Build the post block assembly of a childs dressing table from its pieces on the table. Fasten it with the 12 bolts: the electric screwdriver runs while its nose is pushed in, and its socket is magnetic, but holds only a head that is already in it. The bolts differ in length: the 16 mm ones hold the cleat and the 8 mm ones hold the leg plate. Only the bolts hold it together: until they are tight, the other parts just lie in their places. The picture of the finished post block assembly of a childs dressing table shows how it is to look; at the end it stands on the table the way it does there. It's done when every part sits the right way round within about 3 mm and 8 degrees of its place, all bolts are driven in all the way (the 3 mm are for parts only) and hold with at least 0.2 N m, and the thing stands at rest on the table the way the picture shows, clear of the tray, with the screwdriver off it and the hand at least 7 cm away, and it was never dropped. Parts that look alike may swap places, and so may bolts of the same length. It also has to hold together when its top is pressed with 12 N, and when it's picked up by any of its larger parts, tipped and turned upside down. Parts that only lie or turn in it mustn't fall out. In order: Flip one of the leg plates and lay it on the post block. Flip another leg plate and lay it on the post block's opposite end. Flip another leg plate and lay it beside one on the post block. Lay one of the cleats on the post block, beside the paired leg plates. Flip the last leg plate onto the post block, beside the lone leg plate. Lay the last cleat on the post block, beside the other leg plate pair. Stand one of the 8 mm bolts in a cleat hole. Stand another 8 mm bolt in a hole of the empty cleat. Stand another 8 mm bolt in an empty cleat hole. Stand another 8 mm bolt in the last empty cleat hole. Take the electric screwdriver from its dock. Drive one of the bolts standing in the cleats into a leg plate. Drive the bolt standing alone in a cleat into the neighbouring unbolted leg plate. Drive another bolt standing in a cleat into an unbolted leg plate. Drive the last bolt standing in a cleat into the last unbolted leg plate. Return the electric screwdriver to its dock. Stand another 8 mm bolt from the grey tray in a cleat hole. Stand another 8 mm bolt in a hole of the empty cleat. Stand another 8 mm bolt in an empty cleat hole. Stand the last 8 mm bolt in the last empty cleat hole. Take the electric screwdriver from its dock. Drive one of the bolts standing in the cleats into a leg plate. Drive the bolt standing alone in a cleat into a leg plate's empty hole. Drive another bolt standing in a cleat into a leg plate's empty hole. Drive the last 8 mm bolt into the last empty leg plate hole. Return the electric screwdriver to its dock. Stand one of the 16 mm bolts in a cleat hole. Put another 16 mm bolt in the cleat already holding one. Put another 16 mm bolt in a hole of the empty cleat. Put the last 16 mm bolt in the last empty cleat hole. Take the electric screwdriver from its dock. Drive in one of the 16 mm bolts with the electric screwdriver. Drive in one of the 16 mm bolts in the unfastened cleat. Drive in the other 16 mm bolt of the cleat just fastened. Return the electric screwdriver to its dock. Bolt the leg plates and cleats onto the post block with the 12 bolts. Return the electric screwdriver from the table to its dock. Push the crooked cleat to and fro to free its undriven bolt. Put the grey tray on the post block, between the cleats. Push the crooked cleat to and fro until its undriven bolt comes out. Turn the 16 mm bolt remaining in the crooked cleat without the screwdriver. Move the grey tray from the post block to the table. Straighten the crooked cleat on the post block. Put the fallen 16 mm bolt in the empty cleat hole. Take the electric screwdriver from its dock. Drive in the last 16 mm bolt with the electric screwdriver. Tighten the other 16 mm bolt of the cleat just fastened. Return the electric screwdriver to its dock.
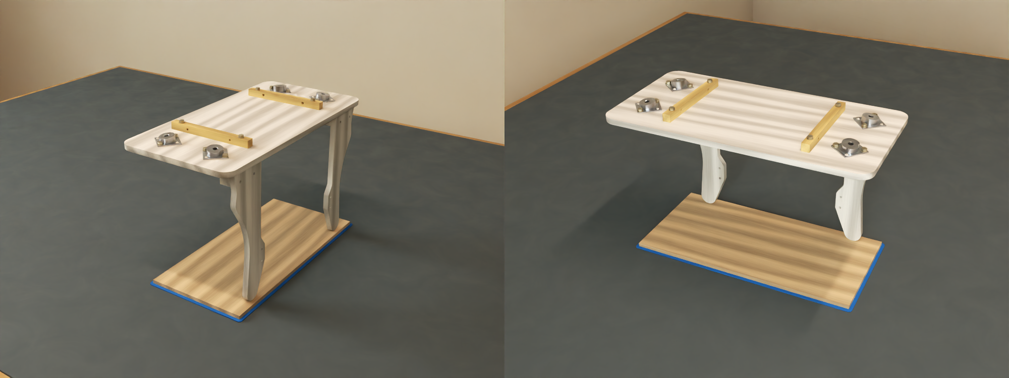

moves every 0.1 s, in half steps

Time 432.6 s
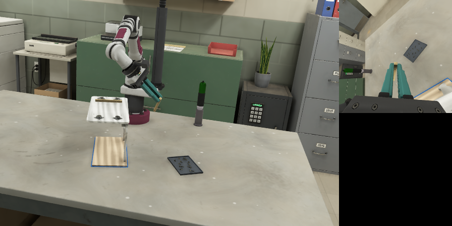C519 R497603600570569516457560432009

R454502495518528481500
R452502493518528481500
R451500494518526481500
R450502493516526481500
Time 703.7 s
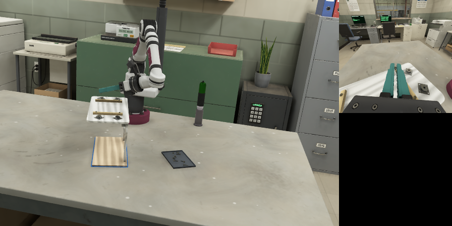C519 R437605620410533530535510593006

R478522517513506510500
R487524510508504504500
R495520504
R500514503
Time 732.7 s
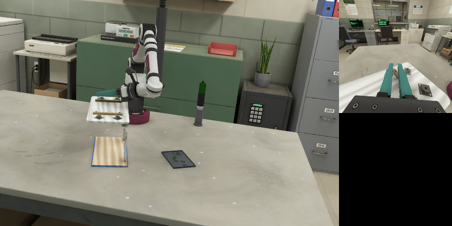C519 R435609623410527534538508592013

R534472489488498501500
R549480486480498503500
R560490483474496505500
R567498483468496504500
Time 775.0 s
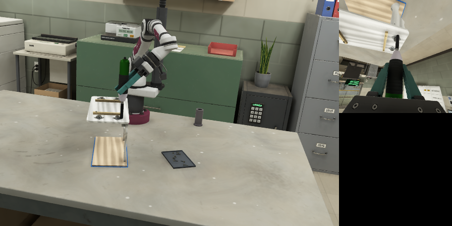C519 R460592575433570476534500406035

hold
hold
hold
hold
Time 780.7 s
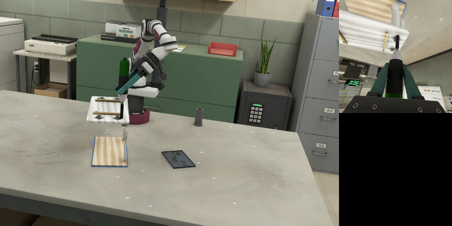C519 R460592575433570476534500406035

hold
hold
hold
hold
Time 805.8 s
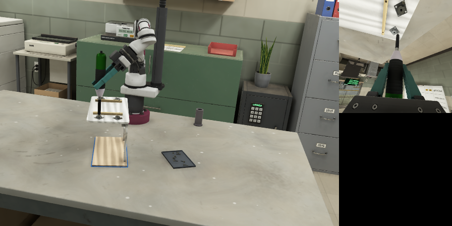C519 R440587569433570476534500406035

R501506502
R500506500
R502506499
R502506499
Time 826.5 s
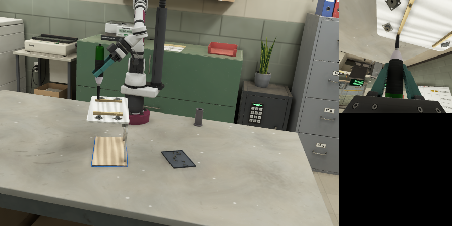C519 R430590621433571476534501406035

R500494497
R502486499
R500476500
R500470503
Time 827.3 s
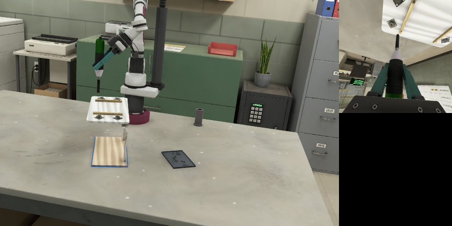C519 R429583625433570476534500406035

R493510540
R493518528
R497520512
R501514504
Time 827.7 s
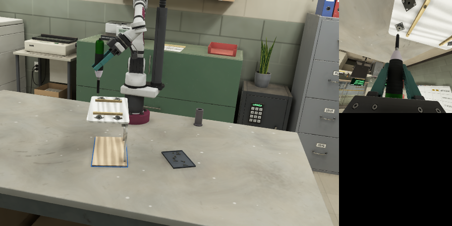C519 R428586631433570476534500406035

R503506500
R502502499
hold
hold
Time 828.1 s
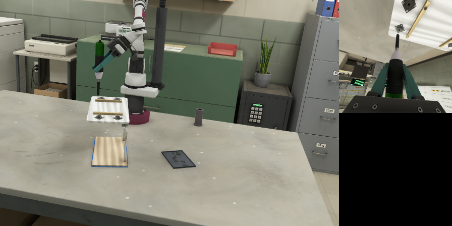C519 R428587631433570476534500406035

hold
hold
hold
hold
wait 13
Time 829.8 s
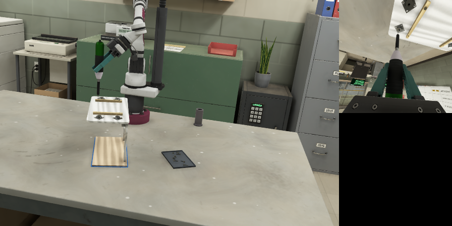C519 R428587631433570476534500406035

hold
hold
hold
hold
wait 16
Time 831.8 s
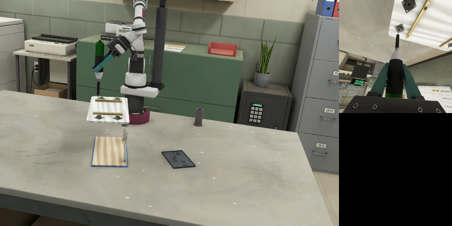C519 R428587631433570476534500406035

hold
hold
hold
hold
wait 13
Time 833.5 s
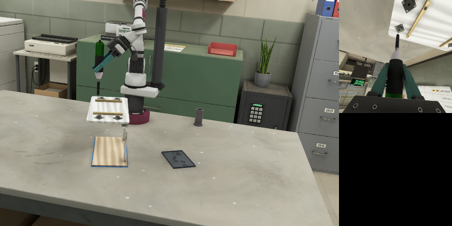C519 R428587631433570476534500406035

hold
hold
hold
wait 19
R501500502
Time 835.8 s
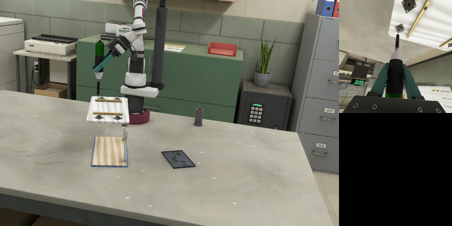C519 R428587631433570476534500406035

R501504502
R500506500
R500506500
R500506500
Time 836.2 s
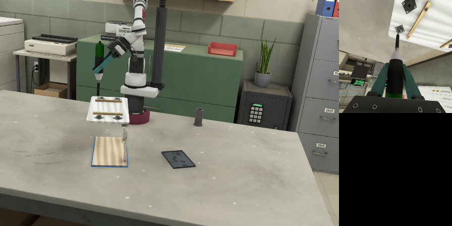C519 R428589631433570476534501406035

R502506499
R502504499
R500504500
R500504500
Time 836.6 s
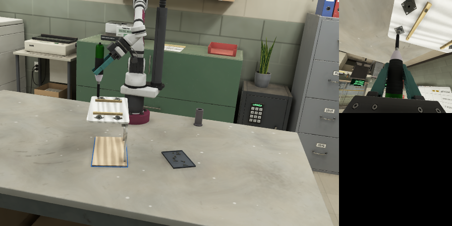C519 R428590631433570476534501406035

R500504500
R500504500
R500504500
R501506502
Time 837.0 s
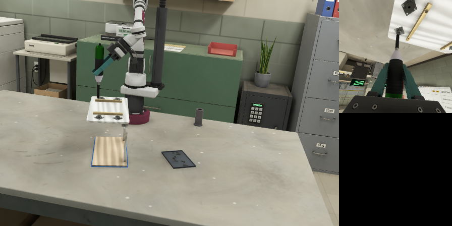C519 R428591631433571476534501406035

hold
R500504500
hold
R500504500
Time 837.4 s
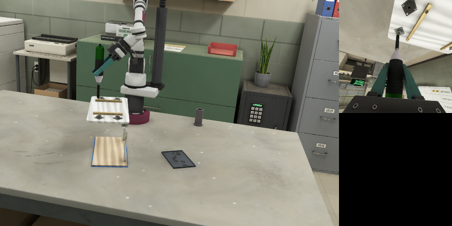C519 R428591631433570476534501406035

hold
R500506500
hold
hold
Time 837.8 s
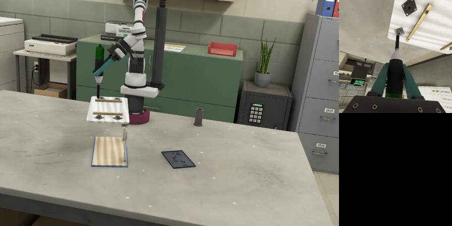C519 R428591631433570476534501406035

hold
hold
hold
R500504500
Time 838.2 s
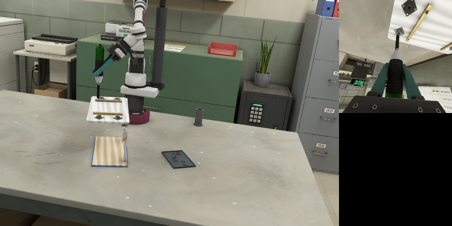C519 R428591631433570476534501406035

hold
hold
R500504500
hold
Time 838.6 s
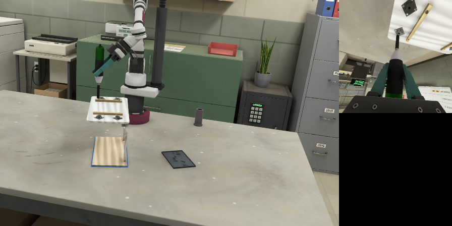C519 R428592631433570476534501406035

R500506500
hold
hold
hold
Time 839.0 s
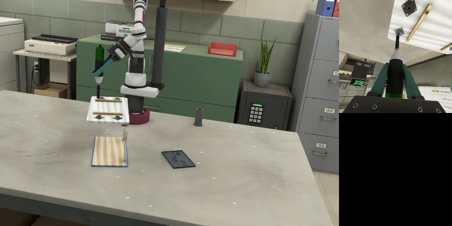C519 R428592631433570476534501406035

hold
hold
hold
hold
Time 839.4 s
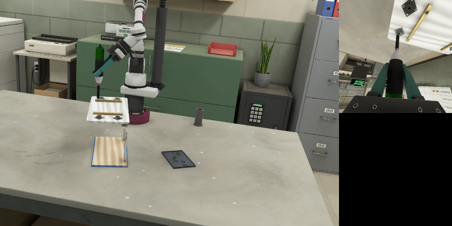C519 R428592631433570476534501406035

R500506500
hold
hold
hold
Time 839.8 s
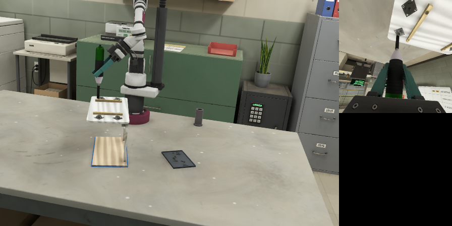C519 R428592631433570476534501406035

hold
R498504501
hold
hold
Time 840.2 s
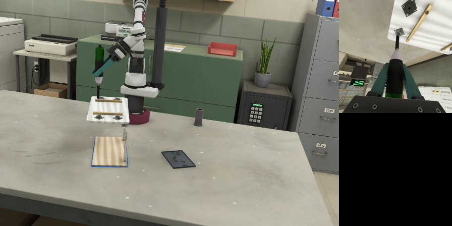C519 R428592631433570476534500406035

R500504500
hold
hold
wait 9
R500502500
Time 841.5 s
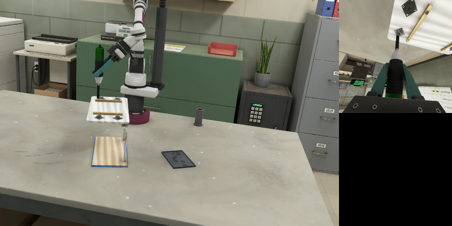C519 R428592631433570476534501406035

R500498500
R500494500
R499488498
R499482498
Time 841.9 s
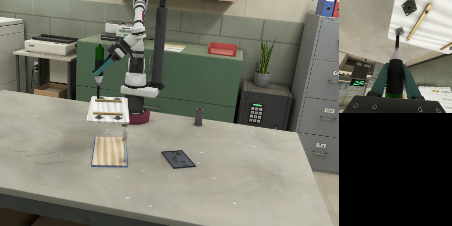C519 R428591631433570476534500406035

R499472498
R500468500
R506468498
R515472496
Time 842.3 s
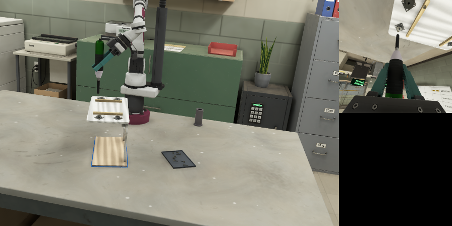C519 R428585631433571476534500406035

R534478489
R556488481
R572496476
R581502475
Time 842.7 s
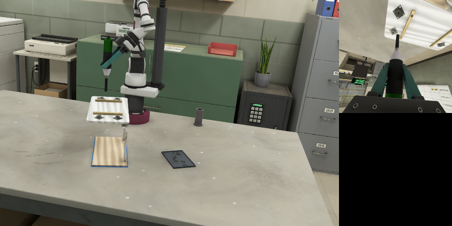C519 R439582628433570477533501406035

R573508478
R558514482
R534518489
R516520495
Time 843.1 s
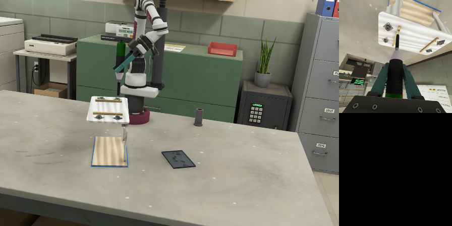C519 R451585624433570476534500406035

R504516499
R500508500
hold
hold
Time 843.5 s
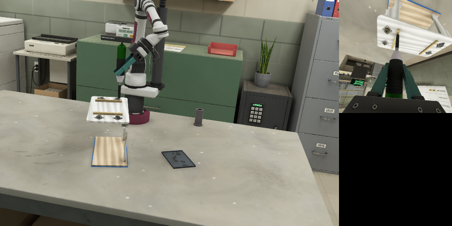C519 R451587624433570476534500406035

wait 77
R501500502
hold
R501500502
R501502502
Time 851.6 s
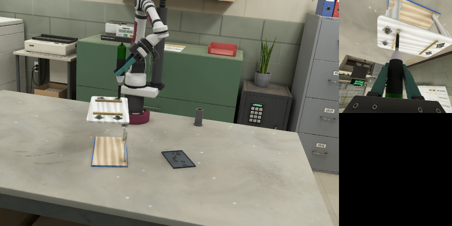C519 R451587624433570476534500406035

R501504502
R500506500
R500506500
R500504500
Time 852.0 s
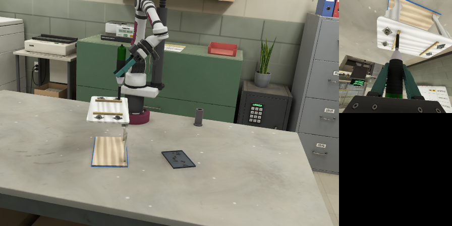C519 R451589624433570476534500406035

R500504500
R500506500
R500506500
R500506500
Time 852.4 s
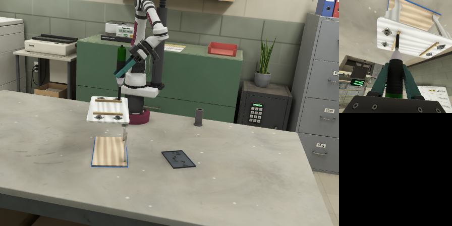C519 R451590624433570476534500406035

hold
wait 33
R499500498
R500496500
R500486500
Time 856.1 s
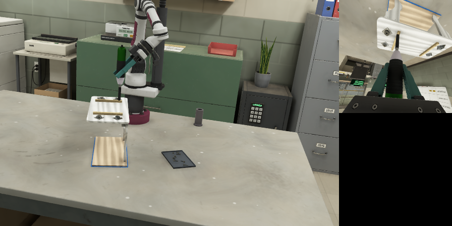C519 R451589624433570476534500406035

R500476500
R500470503
R497470510
R493474525
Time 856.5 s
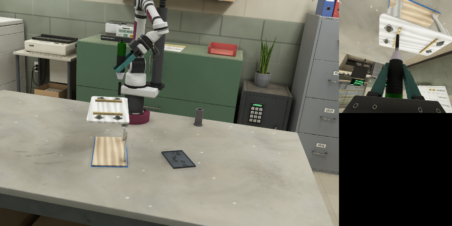C519 R451584626433570476534500406035

R489484548
R486498555
R487510550
R491518534
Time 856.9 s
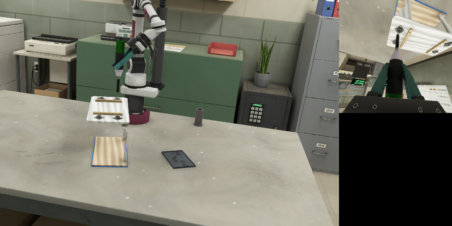C519 R448584636433570476534500406035

R498518517
R501514504
R500508500
R500504500
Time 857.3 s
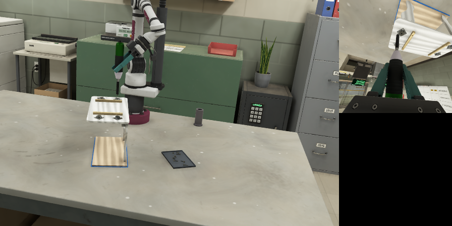C519 R448587637433570476534500406035

hold
hold
hold
hold
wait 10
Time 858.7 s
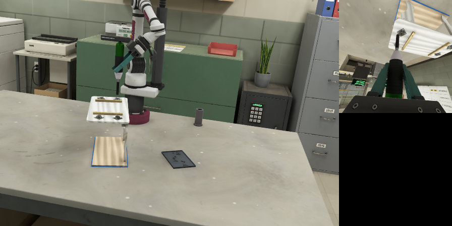C519 R448587637433570476534500406035

hold
hold
hold
hold
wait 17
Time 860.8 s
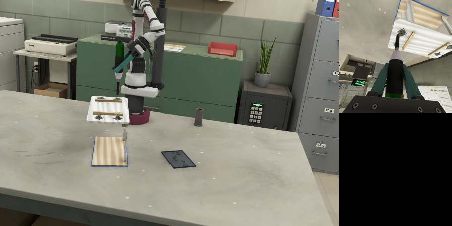C519 R448587637433570476534500406035

hold
hold
hold
hold
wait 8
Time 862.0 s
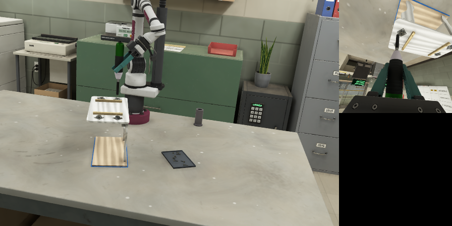C519 R448587637433570476534500406035

hold
hold
hold
hold
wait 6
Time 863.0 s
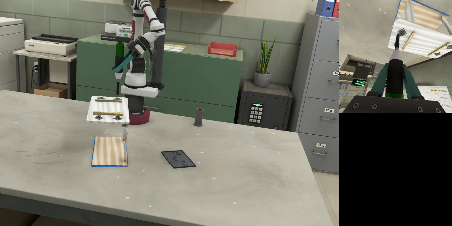C519 R448587637433570476534500406035

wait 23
R500500500
R500504500
R500506500
R500506500
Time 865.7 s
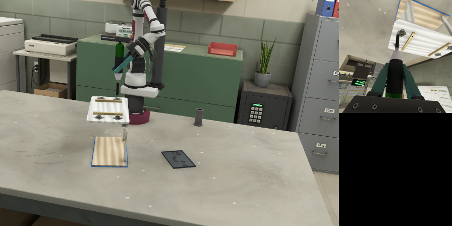C519 R448588637433570476534500406035

R500506500
R501506502
R501504502
R500504500
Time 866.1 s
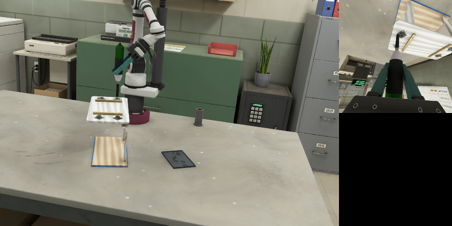C519 R448590637433570476534500406035

R500504500
R501504502
R501504502
R500506500
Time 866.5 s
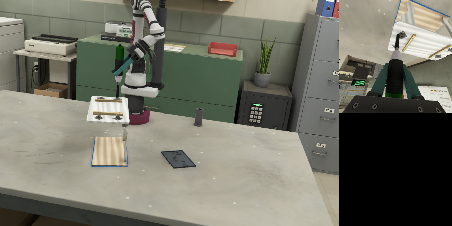C519 R448591637433570476534500406035

R500506500
R500506500
hold
hold
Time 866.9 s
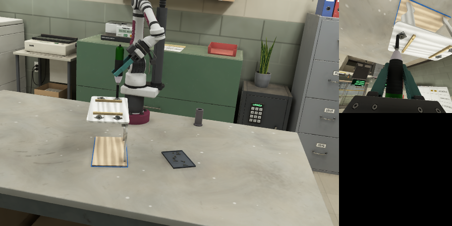C519 R448591637433570476534500406035

R500504500
hold
hold
R500504500
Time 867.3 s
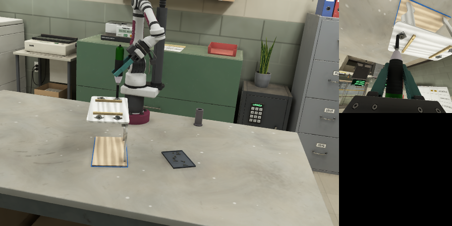C519 R448591637433570476534500406035

hold
R500506500
hold
hold
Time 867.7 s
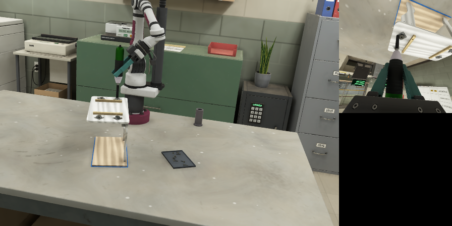C519 R448592637433570476534500406035

hold
hold
R500506500
hold
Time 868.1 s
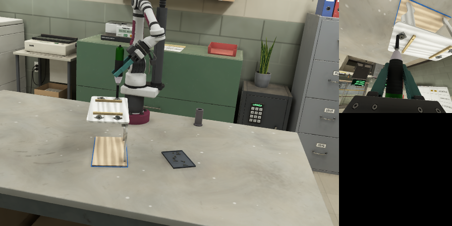C519 R448592637433570476534500406035

hold
hold
hold
hold
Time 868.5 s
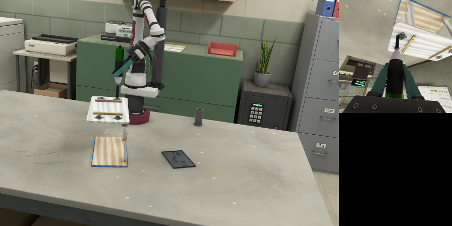C519 R448592637433570476534501406035

hold
hold
R498504501
hold
